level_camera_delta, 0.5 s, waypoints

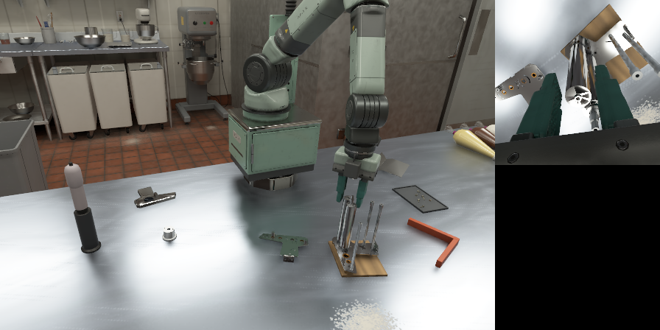R 258 433 700, -1 100 1, 86 1 -51, 36. Camera 579, 1 44 90, 100 -1 0

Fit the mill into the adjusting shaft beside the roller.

R501499502500508500500
